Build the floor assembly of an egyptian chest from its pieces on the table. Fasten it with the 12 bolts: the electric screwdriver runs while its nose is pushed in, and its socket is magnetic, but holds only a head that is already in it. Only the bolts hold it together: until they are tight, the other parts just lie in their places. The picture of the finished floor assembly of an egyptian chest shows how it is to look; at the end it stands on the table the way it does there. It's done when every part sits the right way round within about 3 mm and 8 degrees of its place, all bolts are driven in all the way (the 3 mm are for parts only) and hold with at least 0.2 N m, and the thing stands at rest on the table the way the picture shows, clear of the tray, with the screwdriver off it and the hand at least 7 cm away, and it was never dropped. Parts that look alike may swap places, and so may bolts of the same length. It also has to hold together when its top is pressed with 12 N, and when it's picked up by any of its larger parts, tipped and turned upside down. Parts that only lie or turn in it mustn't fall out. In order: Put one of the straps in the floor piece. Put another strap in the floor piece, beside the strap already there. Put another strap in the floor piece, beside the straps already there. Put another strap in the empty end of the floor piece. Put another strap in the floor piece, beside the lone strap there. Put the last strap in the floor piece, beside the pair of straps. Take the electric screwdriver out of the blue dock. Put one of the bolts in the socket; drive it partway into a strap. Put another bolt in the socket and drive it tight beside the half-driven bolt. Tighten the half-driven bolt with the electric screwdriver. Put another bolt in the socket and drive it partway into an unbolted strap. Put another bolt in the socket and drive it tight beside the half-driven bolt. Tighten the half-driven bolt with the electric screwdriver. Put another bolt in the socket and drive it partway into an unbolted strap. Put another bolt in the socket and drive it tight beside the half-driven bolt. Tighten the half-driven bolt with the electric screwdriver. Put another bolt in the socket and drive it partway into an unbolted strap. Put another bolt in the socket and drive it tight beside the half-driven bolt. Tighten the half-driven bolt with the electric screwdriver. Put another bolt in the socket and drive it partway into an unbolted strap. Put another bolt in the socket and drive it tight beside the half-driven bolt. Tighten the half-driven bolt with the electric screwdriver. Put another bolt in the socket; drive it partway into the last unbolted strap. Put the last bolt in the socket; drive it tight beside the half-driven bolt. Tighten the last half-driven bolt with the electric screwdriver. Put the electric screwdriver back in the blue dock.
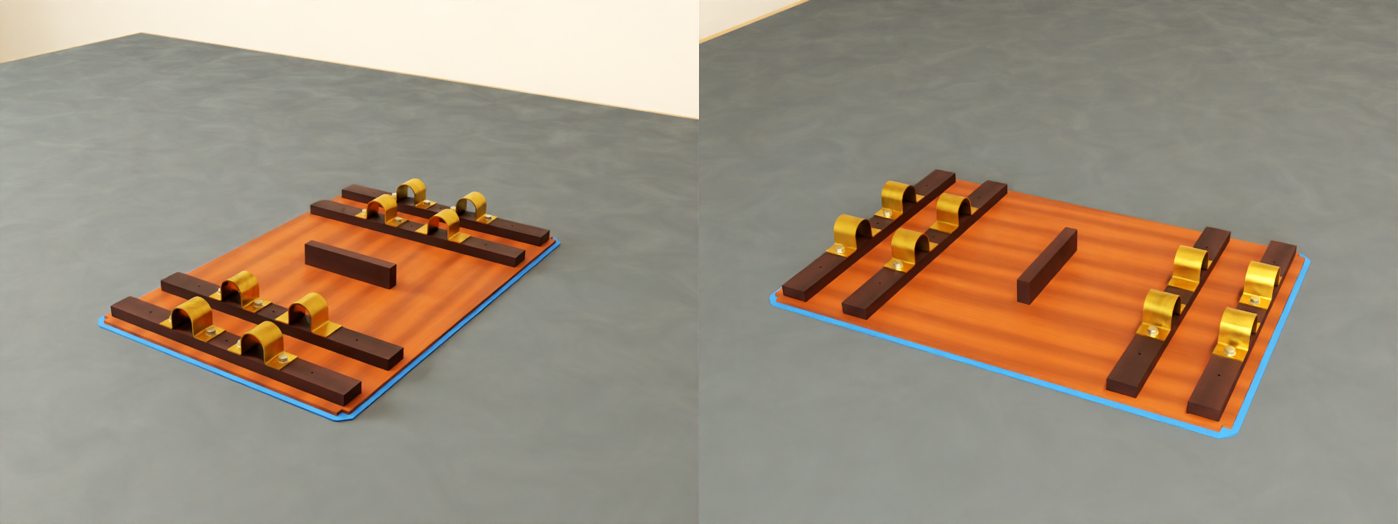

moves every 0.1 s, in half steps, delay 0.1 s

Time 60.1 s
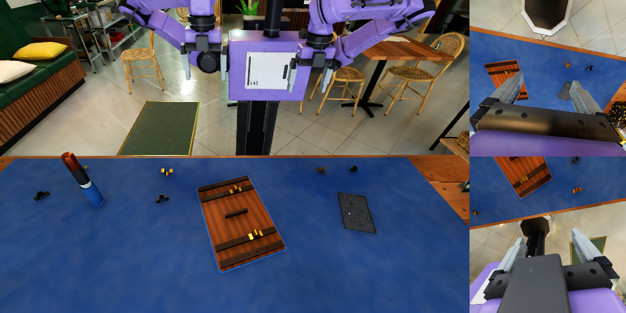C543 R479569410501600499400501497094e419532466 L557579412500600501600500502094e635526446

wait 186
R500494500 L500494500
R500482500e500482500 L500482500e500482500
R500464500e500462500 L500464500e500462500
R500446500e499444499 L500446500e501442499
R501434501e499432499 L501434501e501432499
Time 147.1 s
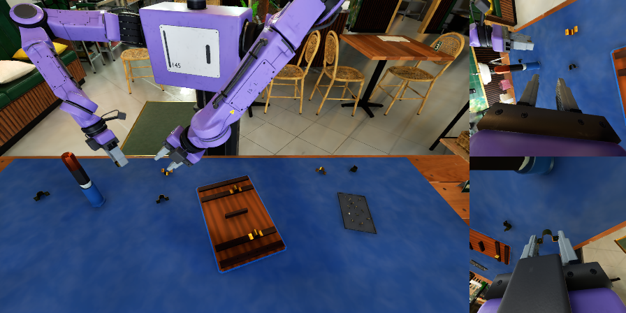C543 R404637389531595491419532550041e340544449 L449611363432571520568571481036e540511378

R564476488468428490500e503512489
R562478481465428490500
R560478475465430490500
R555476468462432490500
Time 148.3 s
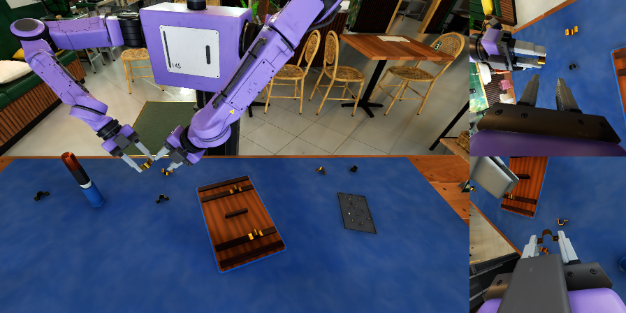C543 R434625371560578484443528423041e345552436 L449611363432571520568571481036e539511378

R548476464451446495500
R541480468455454497500e513532482
R533484473463464497500
R523490480475476497500
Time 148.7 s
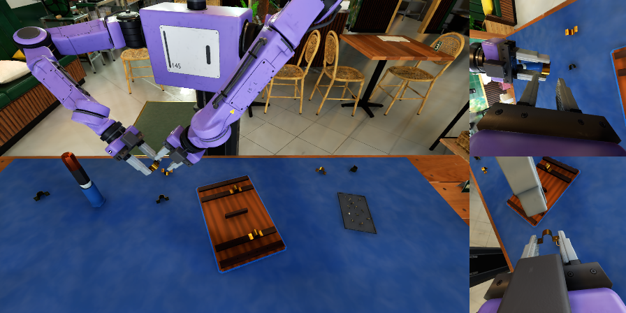C543 R442621366567572483469506405041e347557433 L449611363432571520568571481036e539510378

hold
R506498494494496500500
hold
hold
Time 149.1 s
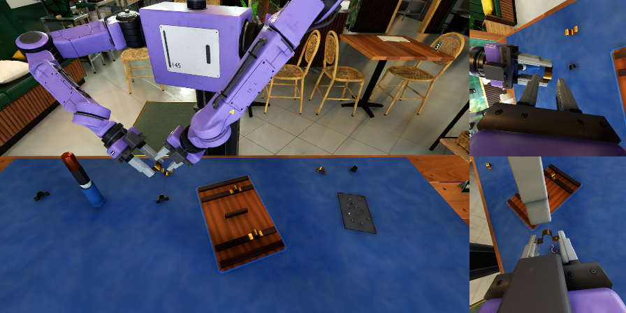C543 R444621364568571482474500403041e348558432 L449611363432571520568571481036e539511378

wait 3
L499500501
L493508501
L483518503
L477524505
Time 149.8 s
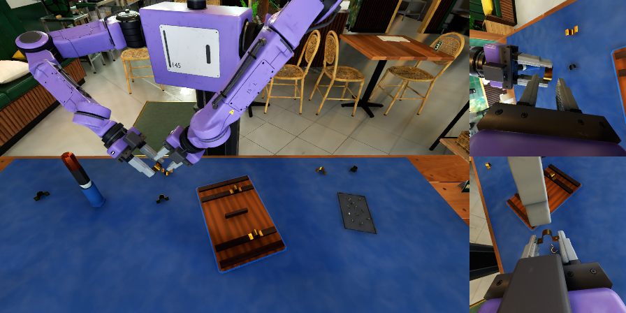C543 R444621364568571482474500404041e348558432 L448613363432571520568571481036e538512377

L474526505
L477524505
L480522505
L484516504
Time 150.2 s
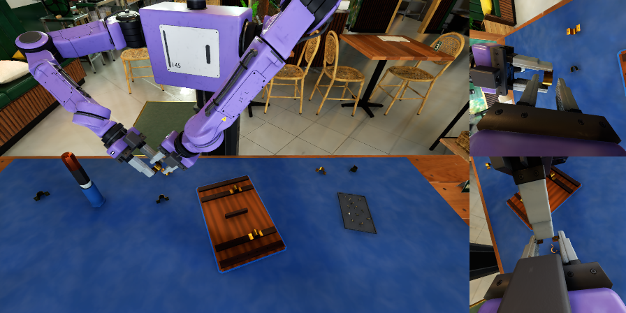C543 R444621364568571482474500404041e348558432 L444617364432571520568571481036e535515375

hold
hold
hold
L501500501500500500464
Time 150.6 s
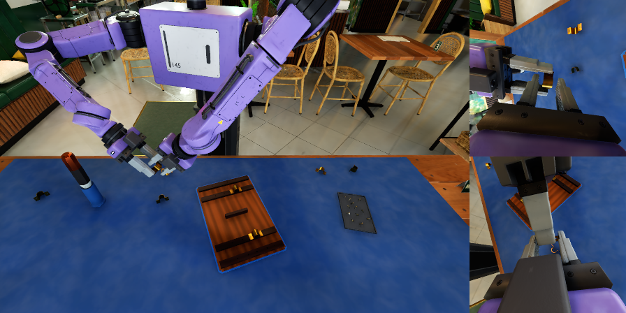C543 R444621364568571482474500404041e348558432 L443618364432571520568571481036e534516374

hold
hold
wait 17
R500500500500500500519
hold
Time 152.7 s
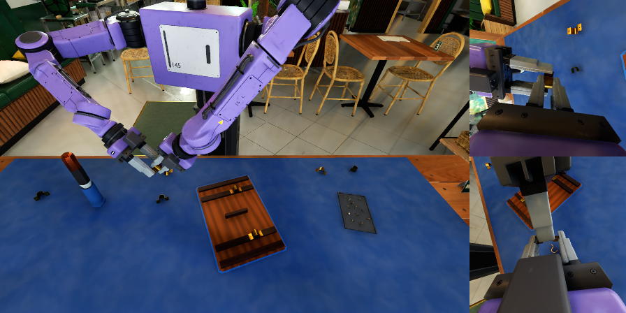C543 R444621364568571482474500403041e348558432 L443618364432571520568571481018e534516374

hold
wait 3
R496494504 L501498499
R487486507 L506494497
R472472511 L513488496
